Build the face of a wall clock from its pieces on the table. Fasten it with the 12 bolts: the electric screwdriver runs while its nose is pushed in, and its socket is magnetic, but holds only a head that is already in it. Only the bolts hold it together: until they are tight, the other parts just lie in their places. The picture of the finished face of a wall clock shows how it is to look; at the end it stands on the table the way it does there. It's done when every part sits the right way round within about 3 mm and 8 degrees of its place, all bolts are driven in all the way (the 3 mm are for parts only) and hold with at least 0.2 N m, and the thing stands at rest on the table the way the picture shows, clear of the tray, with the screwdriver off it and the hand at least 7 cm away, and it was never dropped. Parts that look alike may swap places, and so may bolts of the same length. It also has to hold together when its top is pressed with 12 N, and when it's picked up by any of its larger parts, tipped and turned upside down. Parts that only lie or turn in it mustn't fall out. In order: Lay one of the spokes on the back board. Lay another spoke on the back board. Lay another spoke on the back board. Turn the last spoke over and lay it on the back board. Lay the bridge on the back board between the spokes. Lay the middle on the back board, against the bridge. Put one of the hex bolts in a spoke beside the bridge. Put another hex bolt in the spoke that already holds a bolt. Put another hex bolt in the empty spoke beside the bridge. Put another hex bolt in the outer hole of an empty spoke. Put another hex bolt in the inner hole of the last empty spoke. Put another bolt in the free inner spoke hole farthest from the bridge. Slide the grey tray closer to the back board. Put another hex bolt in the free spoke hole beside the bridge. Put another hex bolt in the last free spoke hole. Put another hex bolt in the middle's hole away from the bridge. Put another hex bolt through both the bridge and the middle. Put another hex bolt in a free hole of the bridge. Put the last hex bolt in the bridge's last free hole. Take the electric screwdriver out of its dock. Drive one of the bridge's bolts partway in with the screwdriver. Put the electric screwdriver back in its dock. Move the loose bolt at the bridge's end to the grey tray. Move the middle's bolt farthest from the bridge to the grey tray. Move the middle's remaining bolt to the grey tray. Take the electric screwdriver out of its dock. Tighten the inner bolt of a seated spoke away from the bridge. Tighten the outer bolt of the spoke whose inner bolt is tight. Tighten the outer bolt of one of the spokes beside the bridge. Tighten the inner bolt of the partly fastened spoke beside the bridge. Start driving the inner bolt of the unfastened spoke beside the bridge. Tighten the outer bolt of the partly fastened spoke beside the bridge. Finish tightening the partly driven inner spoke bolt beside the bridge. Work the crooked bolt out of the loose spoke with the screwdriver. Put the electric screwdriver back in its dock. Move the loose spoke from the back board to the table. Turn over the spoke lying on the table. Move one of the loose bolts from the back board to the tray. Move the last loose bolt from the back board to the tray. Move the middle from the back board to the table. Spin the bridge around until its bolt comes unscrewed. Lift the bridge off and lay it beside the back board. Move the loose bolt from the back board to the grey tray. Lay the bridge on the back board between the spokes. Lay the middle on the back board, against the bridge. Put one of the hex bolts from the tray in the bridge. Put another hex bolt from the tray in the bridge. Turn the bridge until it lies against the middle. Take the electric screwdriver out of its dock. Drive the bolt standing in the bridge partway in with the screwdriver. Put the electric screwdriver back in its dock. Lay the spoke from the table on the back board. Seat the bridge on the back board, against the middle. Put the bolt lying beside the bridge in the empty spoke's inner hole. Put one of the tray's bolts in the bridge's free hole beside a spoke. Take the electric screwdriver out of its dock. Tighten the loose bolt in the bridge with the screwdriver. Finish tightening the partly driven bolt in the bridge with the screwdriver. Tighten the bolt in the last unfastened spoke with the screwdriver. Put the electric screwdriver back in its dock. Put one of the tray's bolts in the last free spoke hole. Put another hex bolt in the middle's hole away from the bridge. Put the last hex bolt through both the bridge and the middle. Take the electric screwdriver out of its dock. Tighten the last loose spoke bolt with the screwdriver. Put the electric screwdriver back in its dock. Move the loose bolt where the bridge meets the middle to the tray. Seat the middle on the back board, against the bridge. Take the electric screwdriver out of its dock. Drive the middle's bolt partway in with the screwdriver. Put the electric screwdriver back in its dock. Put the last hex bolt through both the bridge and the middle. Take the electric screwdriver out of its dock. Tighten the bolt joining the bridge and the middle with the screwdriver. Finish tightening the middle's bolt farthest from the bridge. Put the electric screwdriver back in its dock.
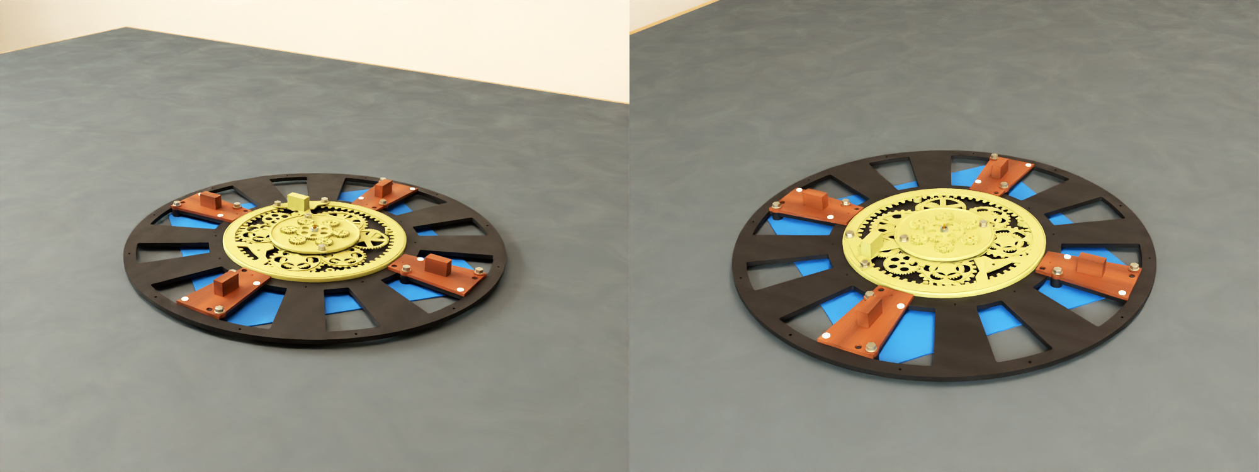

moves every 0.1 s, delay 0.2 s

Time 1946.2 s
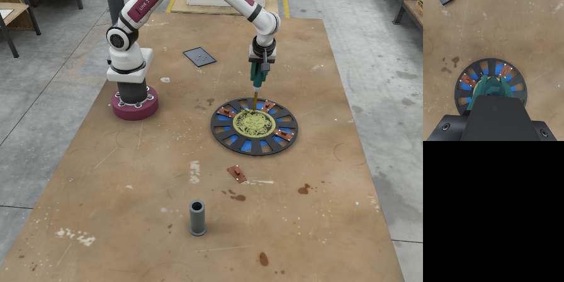C543 R543662502502594535600501491028

hold
hold
R500499499
R500500495504500500500
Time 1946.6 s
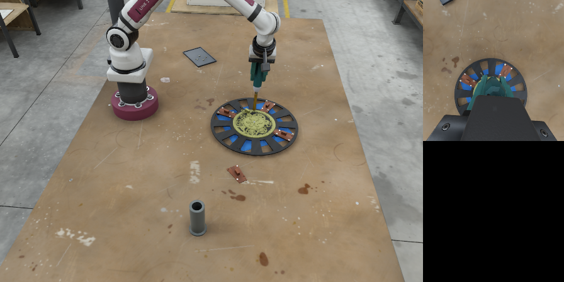C543 R543662502502594535600501491028

R500501490509500500500
R501501485514500501500
R502502482517500502500
R503503480519500503500
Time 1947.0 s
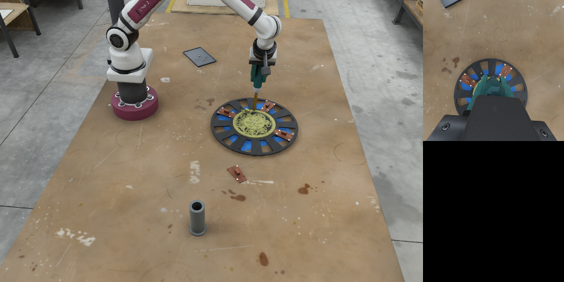C543 R543662501502592539600501492028

R503504481518500503500
R502504484516500502500
R502504487512500502500
R501501491507500501500
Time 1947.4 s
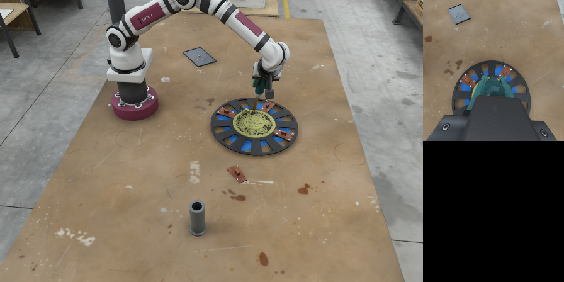C543 R545663492498577563599508493028

R501498495
R500492501497501500500
R499488505493500499500
R499490504494500499500
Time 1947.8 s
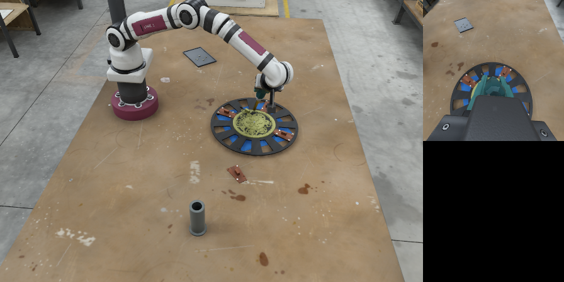C543 R545664488497569572599510494028

hold
hold
hold
hold
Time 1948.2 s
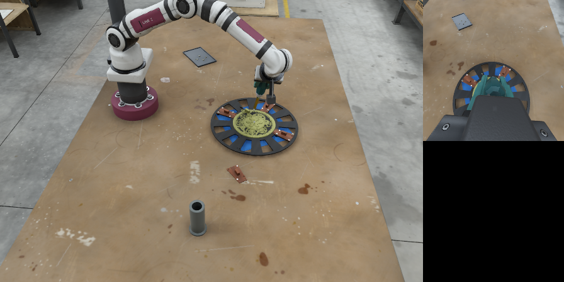C543 R545660489498574567599508493028

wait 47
R500498497500501501500
R498496490499505502500
R495492480497511504500
R491485468495519506500
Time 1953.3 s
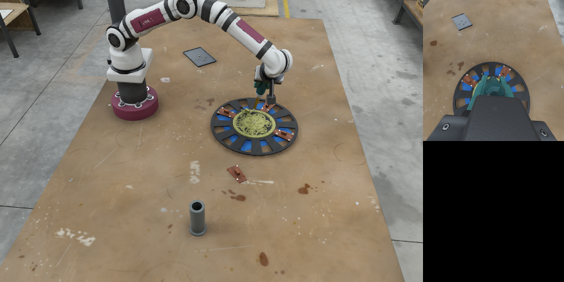C543 R545660488498574567599509493028

R488480458494525509500
R487478453494527509500
R486478451494528509500
R484481449494529509500
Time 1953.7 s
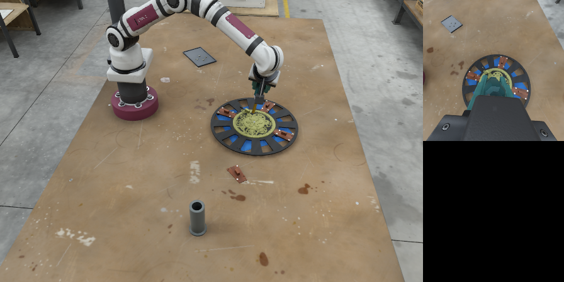C543 R542655476508578561593516467028

R482484448494530508500
R481486447493530508500
R480486447493530507500
R479485447494529507500
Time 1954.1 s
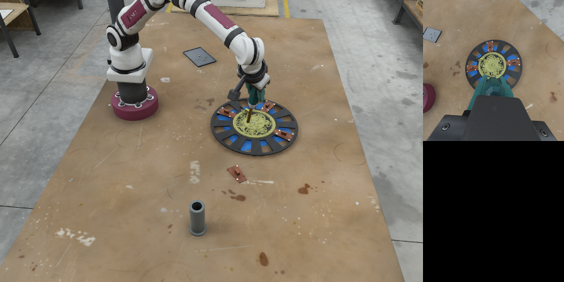C543 R536647454522585548569521431028

R478485447494530506500
R476488447494530505500
R475491447494529505500
R474493448494529504500
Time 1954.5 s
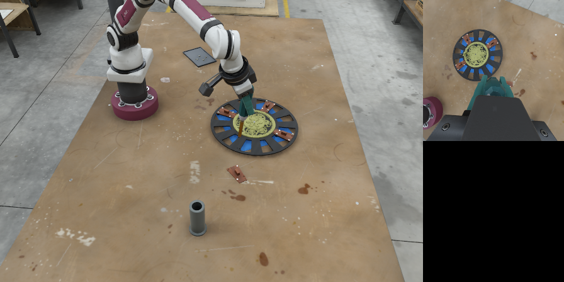C543 R527641432530591529532519407028

R474495448493529504500
R473496448494529503500
R473497448494528502500
R472497449494528502500
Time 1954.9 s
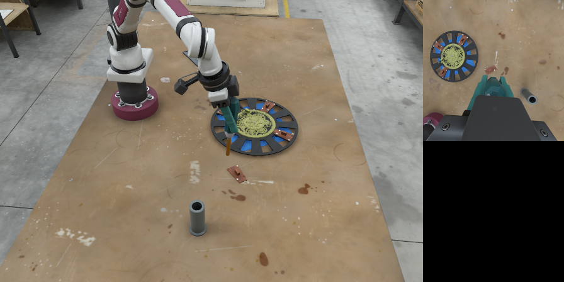C543 R516638411533594508490512401028

R471497451494528502500
R471496452494527501500
R472497457494523500500
R478498467495517500500
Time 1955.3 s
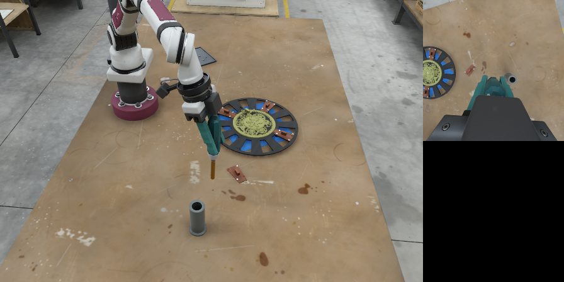C543 R505637390529595488452504413028

R487499479497511500500
R495499490
R498499497
hold
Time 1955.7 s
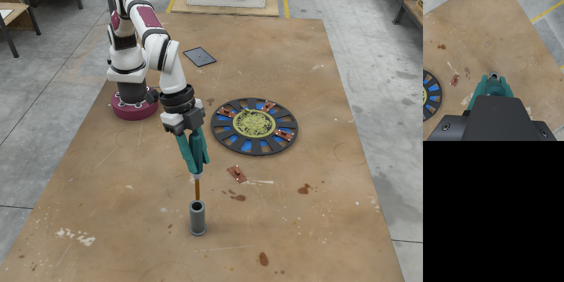C543 R496636376525594476432500427028

hold
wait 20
R500503500
R500512500
R500523500
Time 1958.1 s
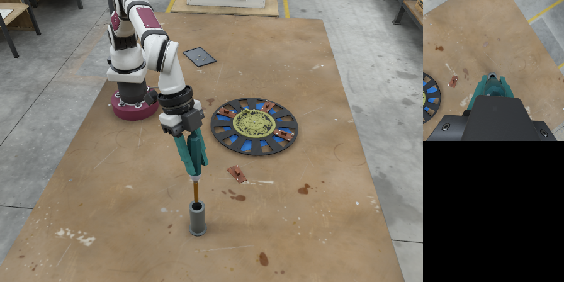C543 R495636375524594475430499429028

R500535499
R500542499
R500542499
R500536500
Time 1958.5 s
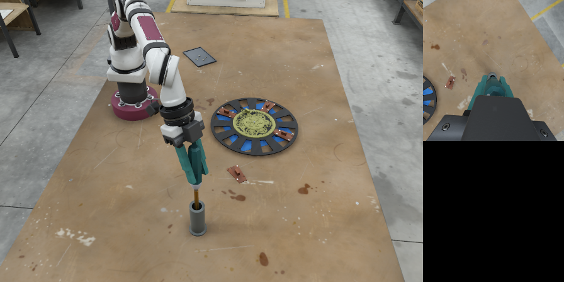C543 R495646375524594475430499428028

R500526500
R500518500
R500511500
R500506501
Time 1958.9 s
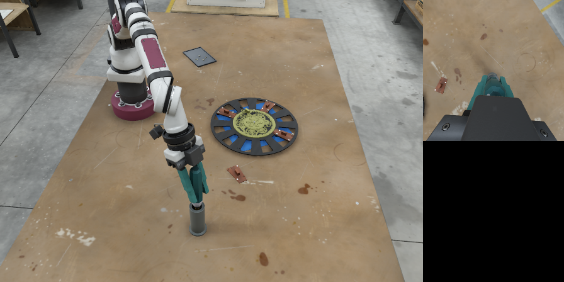C543 R496661374524594475430499428028

hold
hold
hold
hold
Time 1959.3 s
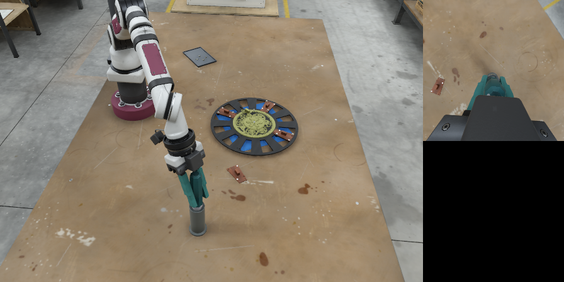C543 R496664374524594475430499429028

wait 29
R500500501500501500524
R500501500
hold
hold
hold
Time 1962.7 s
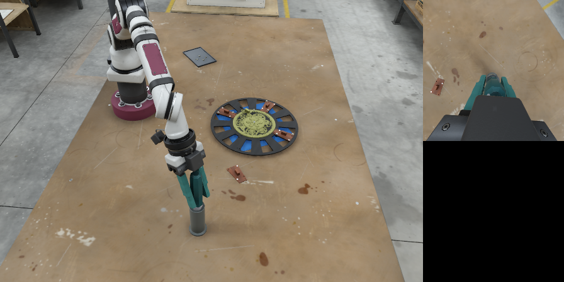C543 R496665374524594474429498429035

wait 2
R499496501
R497490503
R495480506
R493469509
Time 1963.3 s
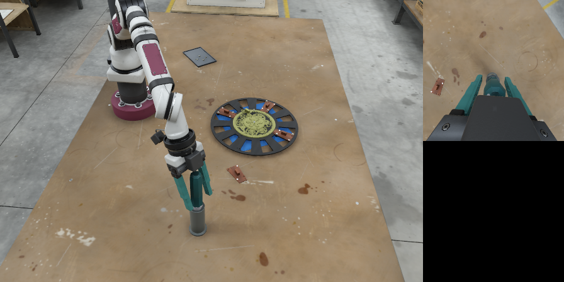C543 R495664374524594474429499429052

R491462511
R490459511
R492466516502500500500
R494478523503501500495
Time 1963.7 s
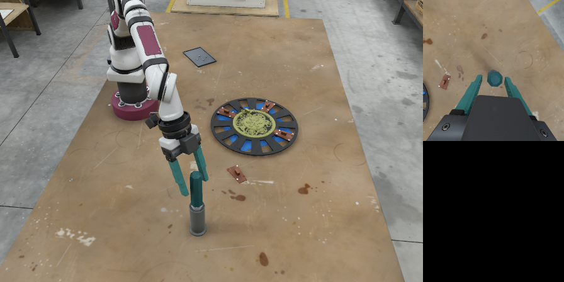C543 R493652378524593474429498429052

R498494533504502501500
R501509542505503501500
R503520547507504502500
R504527549508505502492
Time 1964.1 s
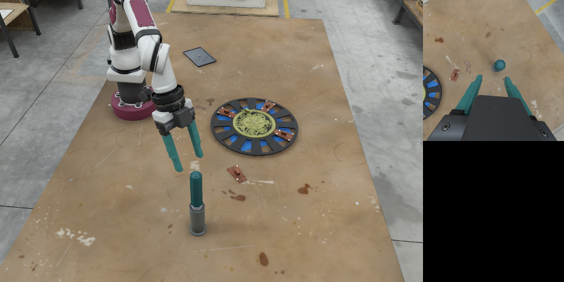C543 R490643387524594476428500430048

R505530547508505503500
R507532544508505503500
R513533539508506504500
R520536532508507505493
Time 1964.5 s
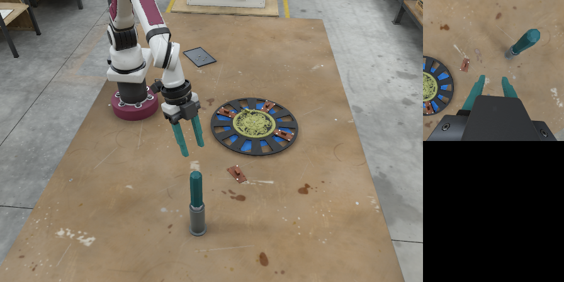C543 R491653406520596483424504435039

R527536522507507506500
R534534513506507505500
R540531505506506505500
R543529498505505504491
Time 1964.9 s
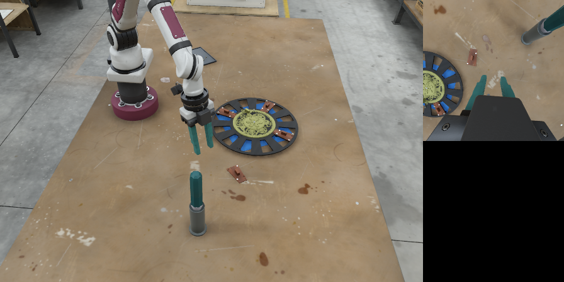C543 R499667420511599491418504443032

R543527495503505504500
R540523493502504503500
R531517494501503502500
R521512495500502501500
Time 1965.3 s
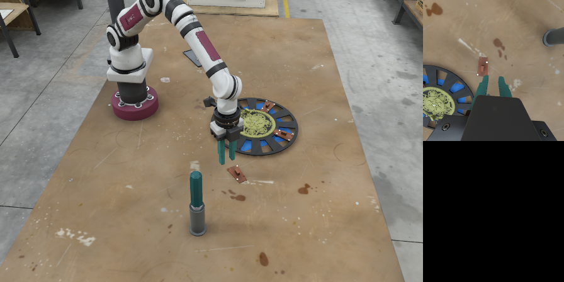C543 R516680420502600497413501451023

R512507497
hold
hold
hold
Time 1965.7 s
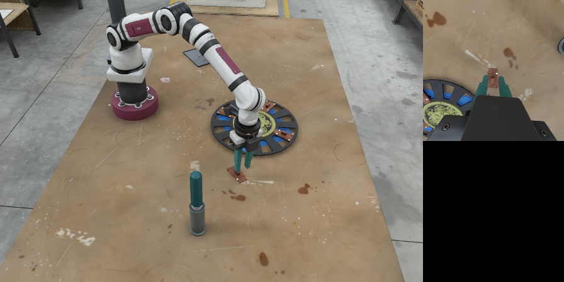C543 R525685419499600499411498454023

hold
hold
hold
hold
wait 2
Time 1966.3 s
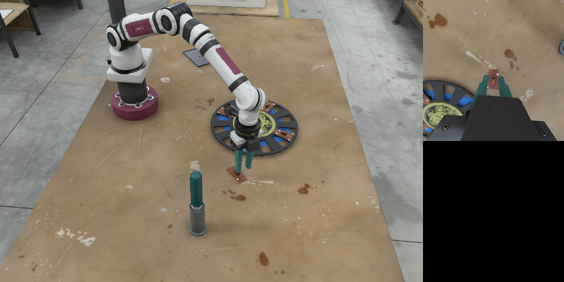C543 R526685419500600498411499454023

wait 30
R499503502
R497507506
R494513511
R492517514
R493518512
R496516507
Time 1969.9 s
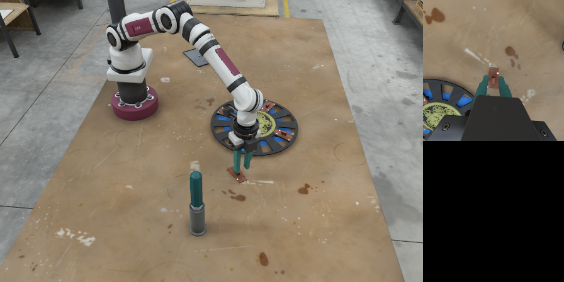C543 R524688421500600498411499454023

R498512503
R499508501501500500477
R500504500
hold
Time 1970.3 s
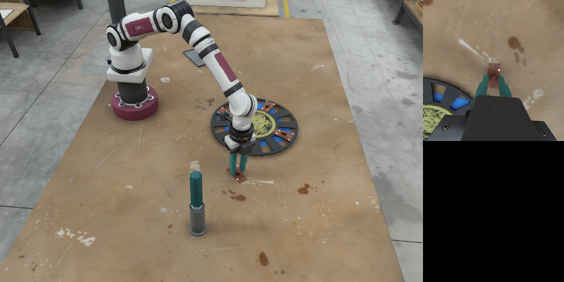C543 R522695424500600498411499454023

hold
hold
hold
hold
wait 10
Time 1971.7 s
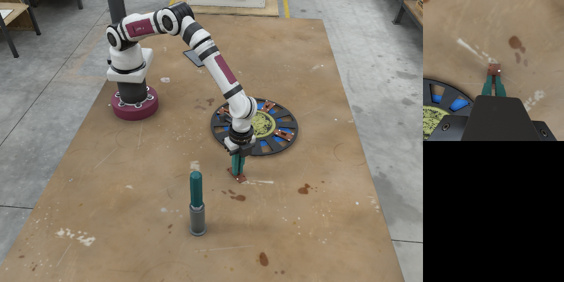C543 R522696424500600499411499453007

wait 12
R500499500
R500493500
R500486501500499500500
R500480503500494500500
R501476506500488500500
R502483511500479500500
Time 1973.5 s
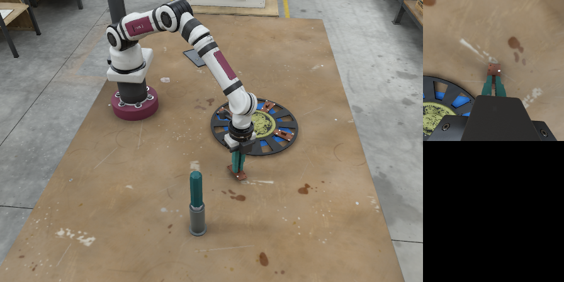C543 R522692425500600499412499452007

R503492517500470501500
R503498520500464501500
R503500521500462500500
R503500521501462500500
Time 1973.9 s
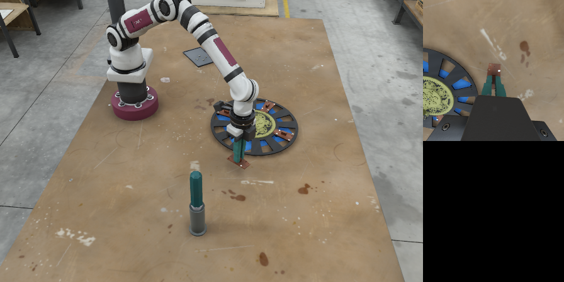C543 R523686430500600498434499425007

R502500521501462501500
R502499521500462501500
R502500521500462500500
R502500521501462500500
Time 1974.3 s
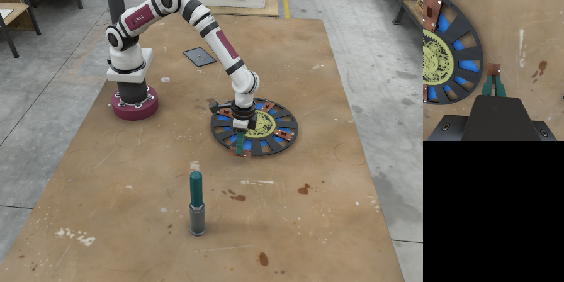C543 R525686439501600499484499401007

R502500521501462500500
R502500521500463500500
R502501520500463500500
R502501520501463501500
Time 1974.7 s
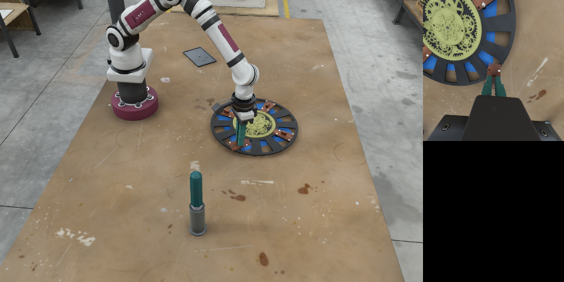C543 R526686448501600500538499407007

R502502518501465501500
R502507514500473500500
R502513509500482500500
R501514504500491500500
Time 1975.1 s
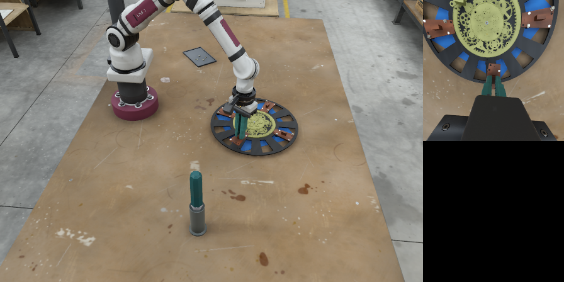C543 R527687455500600500575500434007

R500511501
hold
R500502500
hold
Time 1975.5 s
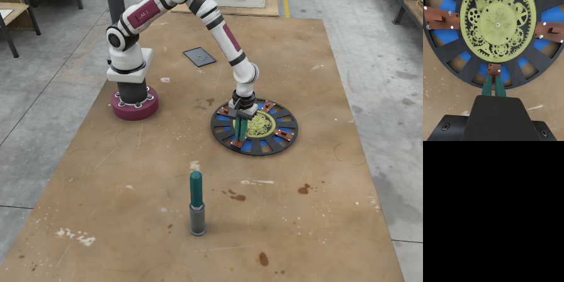C543 R527692458500600500585500448007

hold
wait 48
R499501501501500500500
R499503501501499501500
R499503501
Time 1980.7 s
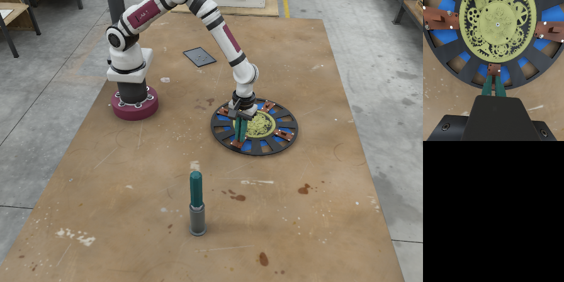C543 R527692458501600500585500448007

hold
hold
hold
hold
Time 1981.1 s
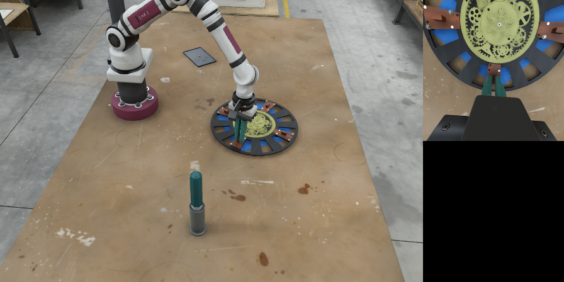C543 R527693458500600501586501449007

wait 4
R500502500
R500503500
R500503500
R500503500
hold
hold
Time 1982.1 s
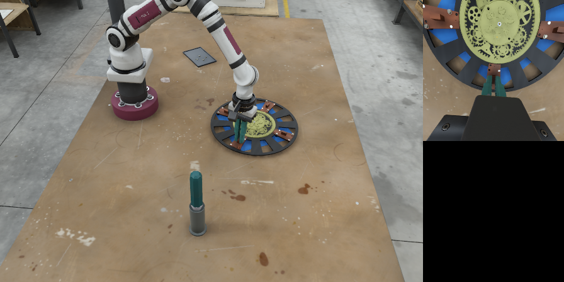C543 R527694458500600501586501448007

hold
hold
hold
hold
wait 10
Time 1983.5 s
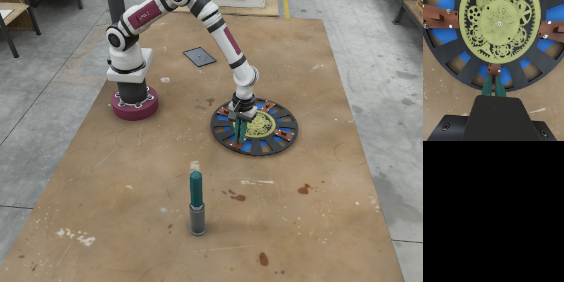C543 R527694458500600501586501448007

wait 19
R500502500501500500514
R500502500501500500510
hold
hold
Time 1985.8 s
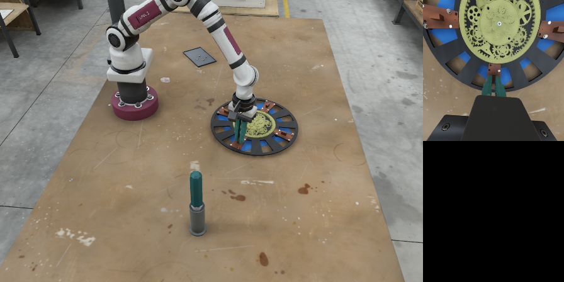C543 R527694458500600501586501448007

hold
hold
R500499500
R500496500
R500492501
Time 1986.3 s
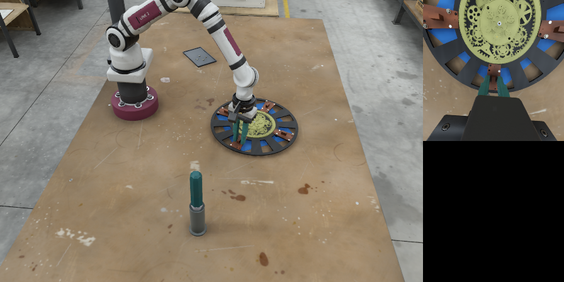C543 R527695458500600502586501448017

R500485503500503500500
R501481505500509500500
R504484512500519500500
R508490520500529500500
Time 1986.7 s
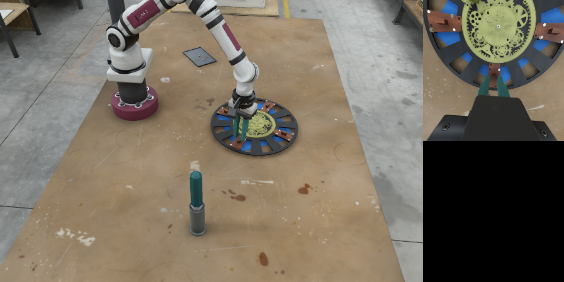C543 R527690459500600501584501446017

R510496525499535500500
R510499527500538500505
R509499527500539500500
R509498527500539500500
